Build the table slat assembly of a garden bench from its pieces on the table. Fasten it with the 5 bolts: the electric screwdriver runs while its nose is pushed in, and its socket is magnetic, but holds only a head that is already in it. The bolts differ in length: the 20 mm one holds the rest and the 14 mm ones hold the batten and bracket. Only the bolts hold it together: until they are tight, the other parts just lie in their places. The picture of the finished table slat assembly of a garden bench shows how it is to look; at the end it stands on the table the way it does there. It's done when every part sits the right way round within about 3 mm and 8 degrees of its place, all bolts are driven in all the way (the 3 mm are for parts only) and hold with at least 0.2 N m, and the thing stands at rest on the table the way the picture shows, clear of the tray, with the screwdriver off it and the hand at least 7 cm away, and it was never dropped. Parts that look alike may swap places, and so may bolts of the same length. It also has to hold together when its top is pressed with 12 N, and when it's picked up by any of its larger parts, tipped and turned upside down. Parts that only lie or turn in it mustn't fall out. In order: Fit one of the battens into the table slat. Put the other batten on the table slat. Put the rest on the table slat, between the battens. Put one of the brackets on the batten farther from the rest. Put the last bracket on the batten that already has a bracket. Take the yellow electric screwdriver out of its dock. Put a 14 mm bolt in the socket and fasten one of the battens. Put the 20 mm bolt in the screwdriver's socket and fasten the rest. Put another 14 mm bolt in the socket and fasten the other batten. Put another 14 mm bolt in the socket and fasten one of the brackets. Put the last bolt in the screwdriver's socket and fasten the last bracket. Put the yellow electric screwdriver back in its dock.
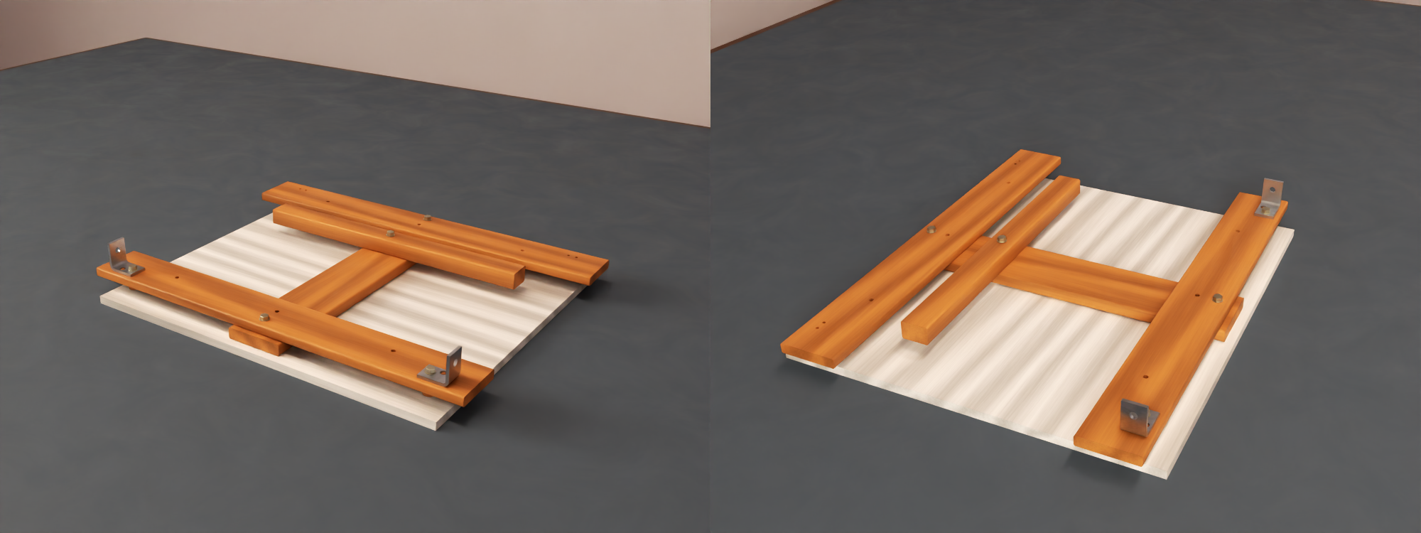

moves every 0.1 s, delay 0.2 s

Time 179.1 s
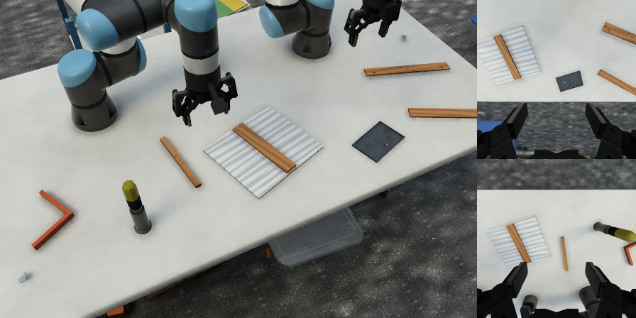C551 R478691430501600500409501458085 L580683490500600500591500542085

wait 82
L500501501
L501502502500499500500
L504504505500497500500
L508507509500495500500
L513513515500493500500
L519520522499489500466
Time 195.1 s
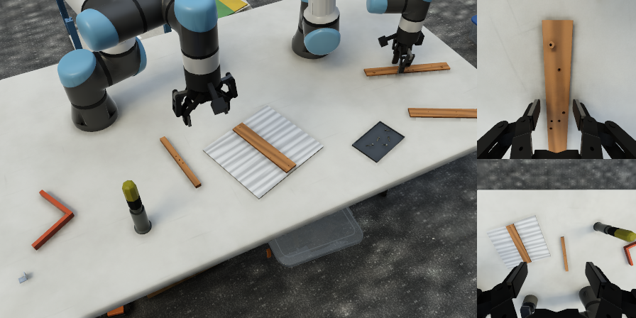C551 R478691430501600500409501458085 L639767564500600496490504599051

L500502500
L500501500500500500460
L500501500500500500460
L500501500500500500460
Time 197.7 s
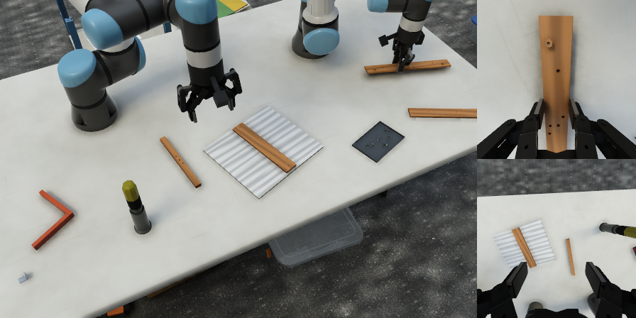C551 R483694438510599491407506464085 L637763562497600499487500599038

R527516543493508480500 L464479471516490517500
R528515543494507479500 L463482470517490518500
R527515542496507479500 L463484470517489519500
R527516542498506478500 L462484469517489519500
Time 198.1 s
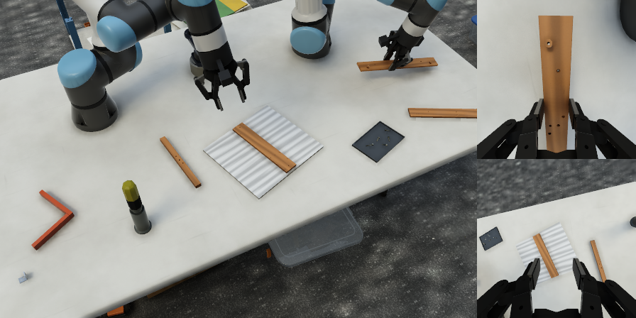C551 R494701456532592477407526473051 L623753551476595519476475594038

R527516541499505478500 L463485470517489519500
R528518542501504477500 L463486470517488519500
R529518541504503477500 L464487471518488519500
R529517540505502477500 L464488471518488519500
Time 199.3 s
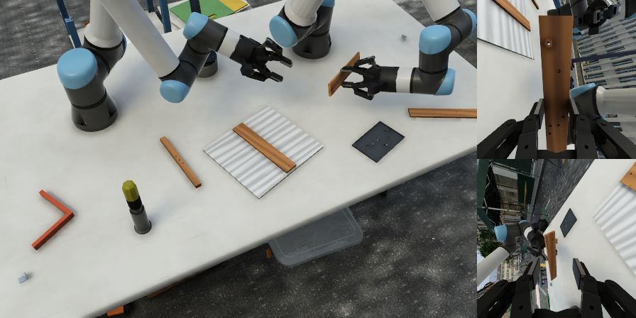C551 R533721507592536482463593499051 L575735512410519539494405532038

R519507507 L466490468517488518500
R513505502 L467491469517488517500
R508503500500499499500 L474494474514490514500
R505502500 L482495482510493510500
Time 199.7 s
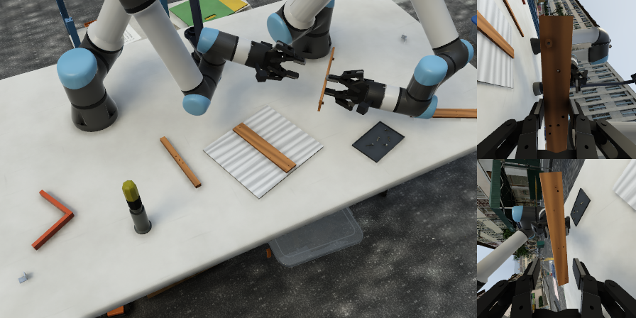C551 R543725512596526487474596505051 L560730498404487525515401508038

L489497489507495507500
R501500500 L494499494504497504500
hold
hold
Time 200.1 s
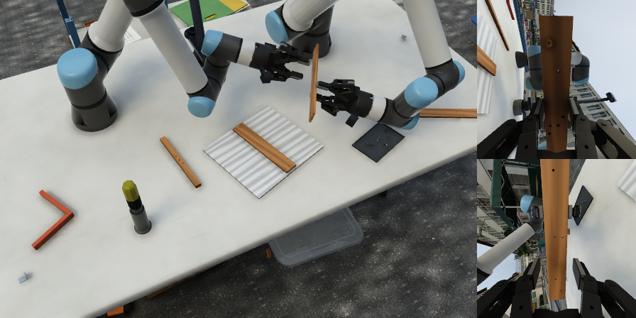C551 R545725512596526488475597505051 L553728491405472513527404496038

hold
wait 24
R501500500
R502500499
R504501499500500499500
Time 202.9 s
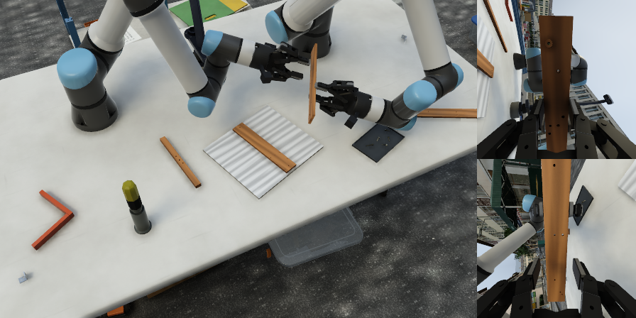C551 R545725512596526488475597505051 L552728491405472512528404496038

R506502498
R507502498500500498500
R508502499
R507502499
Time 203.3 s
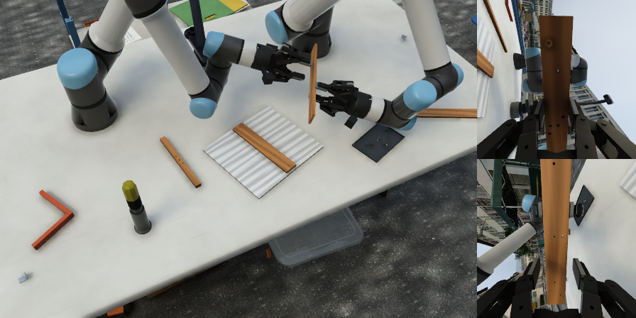C551 R547726512596525488476597505051 L552728491405472512528404496038

R506501499
R504501499 L499500500
R503501500
hold
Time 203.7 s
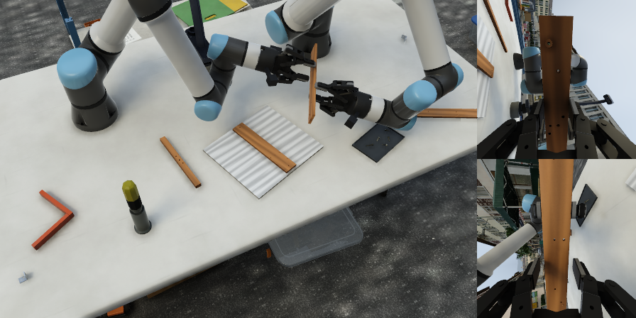C551 R550727511596524488477597505051 L552728491405472512528404496038

R501500500500500500460
R501500500500500500460
R500500500500500500460
R500500500500500500490 L500500500
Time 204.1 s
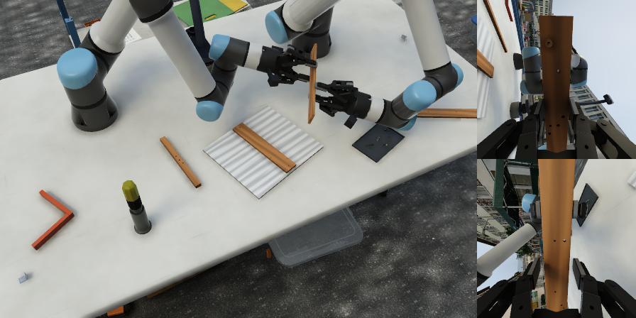C551 R551727511596524488477597505038 L552728491405472512528404495038

R500500500500500500490
R500500500500500500490
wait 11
L500500500500500500514
L500500500500500500509
hold
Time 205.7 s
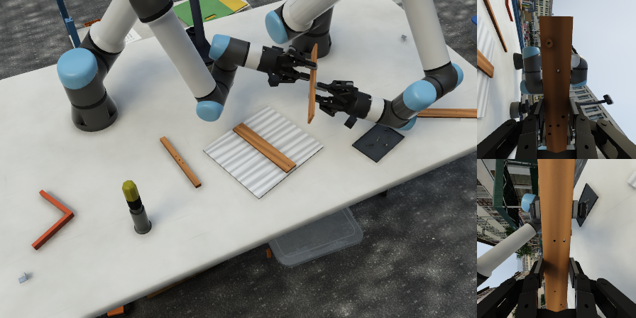C551 R551727511596524488477597505038 L552728491405472512528404495038

hold
hold
L502500500
L504501499
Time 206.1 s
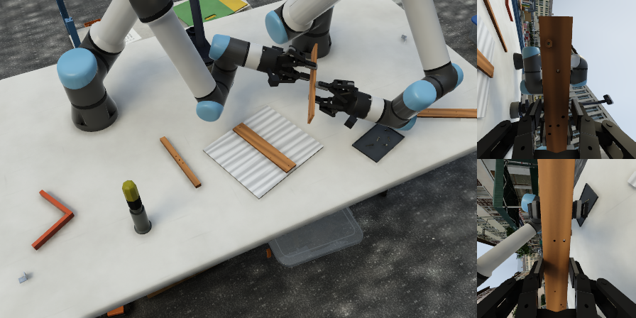C551 R551727511596524488477597505038 L552728491405472512528404495047

L508502499
L513504499
L522505500498501498500
L531507501495503496500
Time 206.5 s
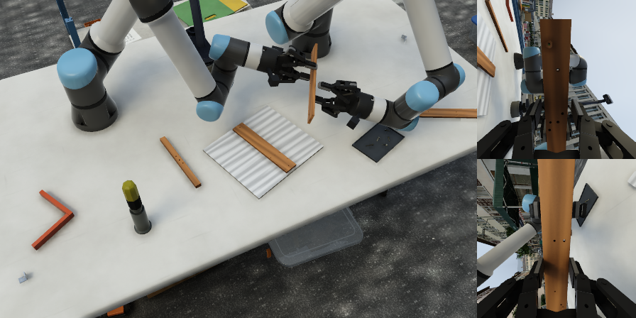C551 R551727511596524488477597505038 L556729491405472512528404495047

R498501499500501501500 L539508503490506493500
R496502498501502503500 L543510504487509490505
R492504497503503507500 L547510505485510487500
R487508495505505511500 L548510507484511486500
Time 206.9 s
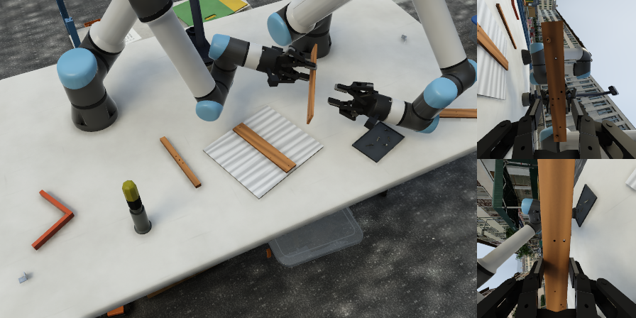C551 R550727511596526487475597506038 L572733492404484523518402506053

R480512493508508516500 L547508508483512485500
R475516492510510521500 L546508508483512485500
R471517492511511524500 L546509508482512485500
R468517491512511525500 L545510509482513485500
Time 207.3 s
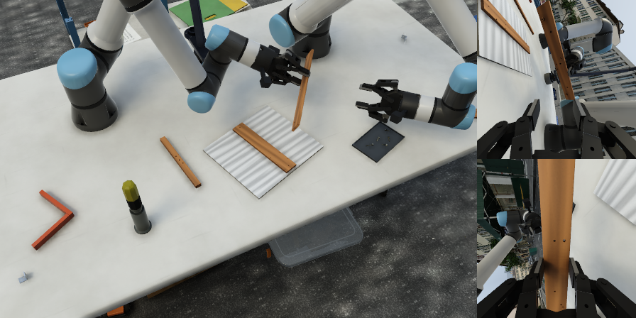C551 R542733508586547481456588520038 L593737495408512539500404529052

R467518491512512525500 L546510509482513484500
R468520491512512526500 L547510509482513484500
R469520491512511526500 L547509509482513484500
R469519491512511525500 L546509509482513484500
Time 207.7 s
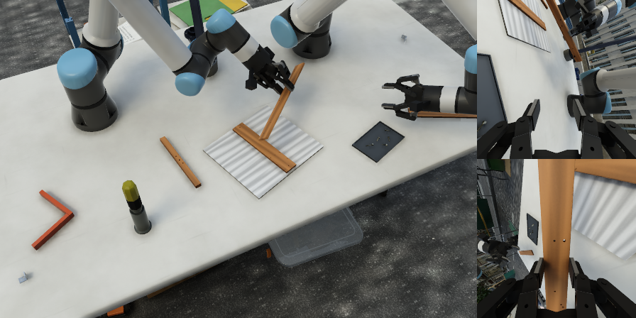C551 R529741504560577480435562544038 L613741498422542547488417554052

R468521491512511525500 L545509508481513484500
R468523491512511525500 L545509509481513484500
R470525492511511523500 L546510509481513483500
R474525493510510521500 L546512508482512483500
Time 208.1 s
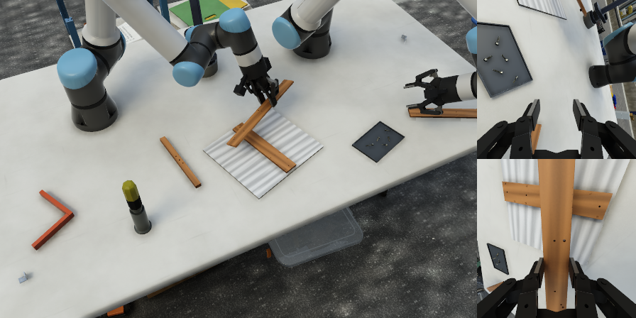C551 R515751500526596489428527564038 L633745502443569543484438577052

R481524495508507517500 L547512508481512483500
R488521496505504511500 L545512508481513483500
R493517498502502505500 L545511508481513483500
R497511500 L545513507481512483500
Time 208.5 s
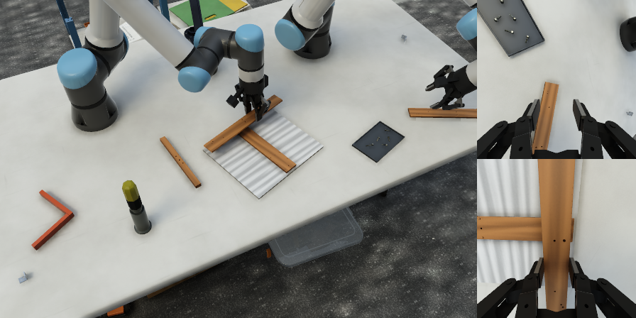C551 R506761498501600499432501573038 L653750506468590529488465593052

R499507500500500500500 L543516507482512483500
L538518506484511485500
R500501500 L529520505487509488500
L519520503491506492500
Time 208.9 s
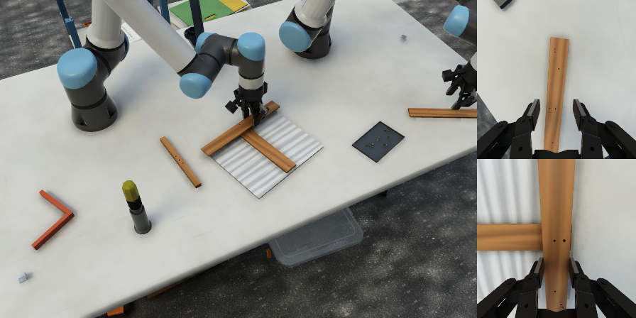C551 R506764498500600500432500574038 L671757509491599508499492600052

L509517501495503495500
R500500500 L503512500
L501507500
L500505500
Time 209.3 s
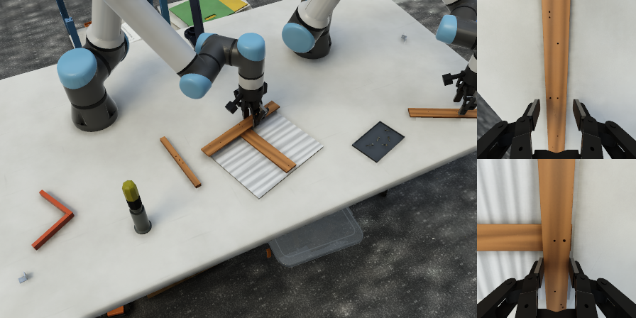C551 R506764498500600500432500574038 L676764509499600500504500600052

hold
hold
hold
hold
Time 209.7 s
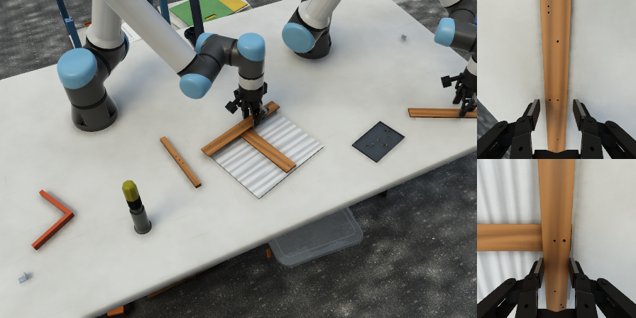C551 R506764498500600500432500574038 L676765509499600500504500600052

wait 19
R500501500
R500502500
R500503500
R501503500
R501503500
R500503500
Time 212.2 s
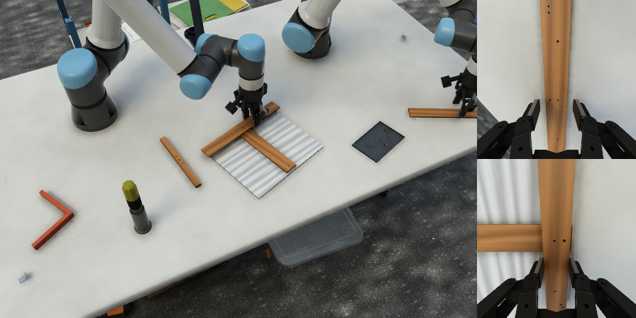C551 R506765498500600500432500574038 L676765509499600500504500600052

hold
hold
hold
hold
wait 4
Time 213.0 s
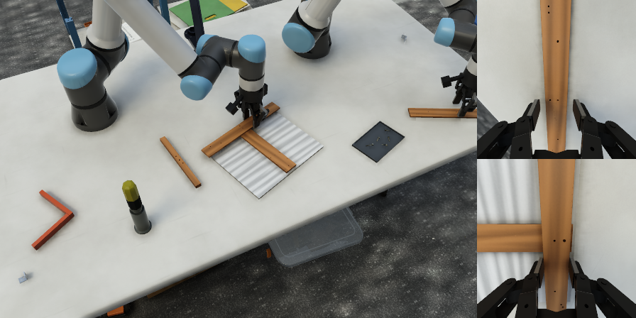C551 R506766498500600500432500574038 L676765509499600500504500600052

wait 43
L500502500
L501504500
L501507499
L500508499
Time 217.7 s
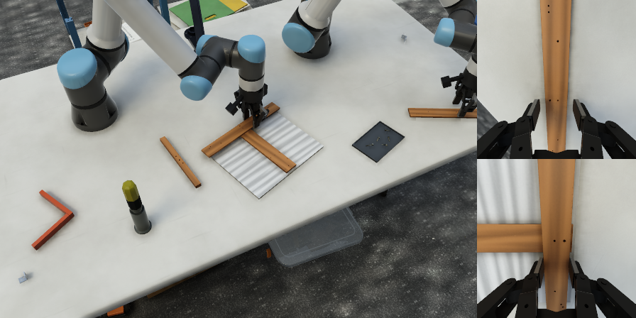C551 R506766498500600500432500574038 L677766509499600500504500600052

L500507500
L500505500500499499500
L500503500
L500502500500500500460
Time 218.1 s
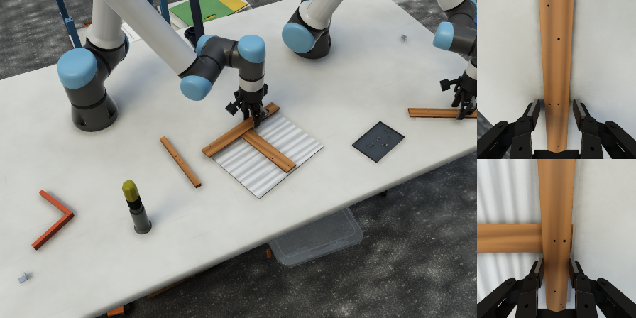C551 R506766498500600500432500574038 L677769509500600500504500600052

L500501500500500500460
L500500500500500500460
L500500500500500500490
L500500500500500500490
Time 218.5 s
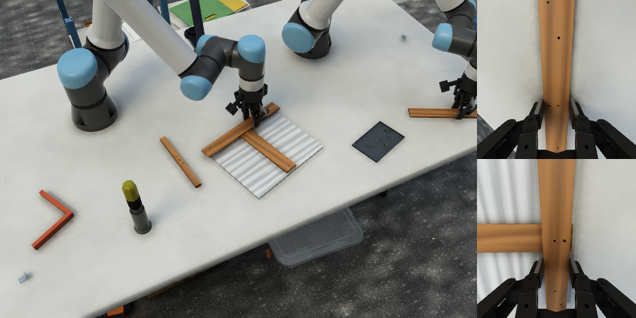C551 R506766498500600500432500574038 L677769509500600500504500600038

L500500500500500500490
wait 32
R500501500500500500514
R500501500500500500509
hold
hold
R500499500 L500499500
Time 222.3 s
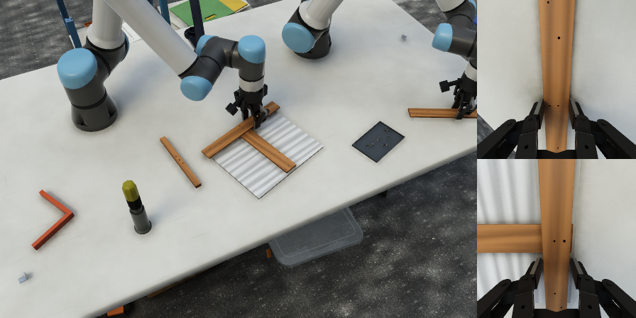C551 R506766498500600500432500574047 L677769509500600500504500600038

R500497500 L500498500
R500493500 L500495500
R500487500 L500491500
R495482498500497500500 L496486498
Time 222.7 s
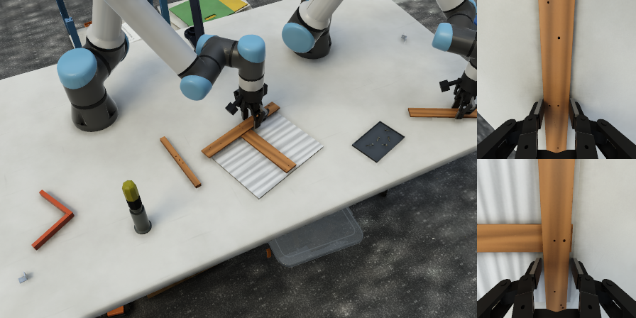C551 R506765498500600500432500574047 L677769509500600500504500600038

R485478490500489500500 L484482494500498500500
R475478483500481500485 L472481490500496500500
R469481479500477501500 L462482486500494500500
R466485478500475501500 L456486484500493501500
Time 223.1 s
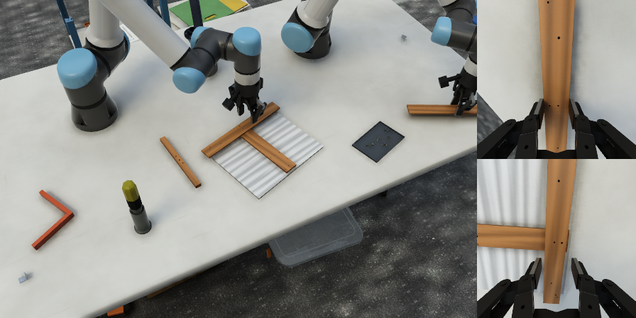C551 R500756494501600500422501562047 L670761507500600500501500600038

R465490477500474501500 L453488483500493500500
R464494476500473501500 L453491483500493500500
R463496476500473501500 L453493483500493501500
R462497475500472501500 L452494482500493501500
